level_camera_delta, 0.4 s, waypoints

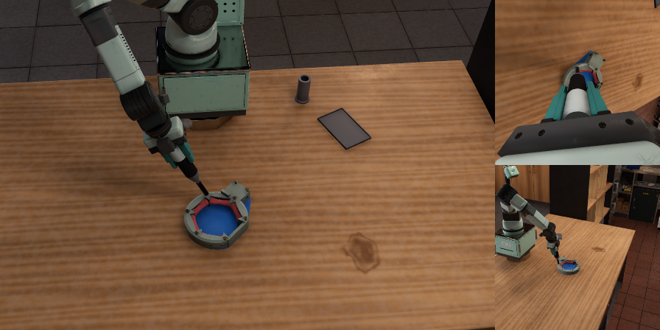R -117 1248 1115, 39 92 5, 91 -39 12, 36. Camera 1429, 3 75 66, 100 -4 0

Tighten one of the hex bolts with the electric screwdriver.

R500489500499500504490
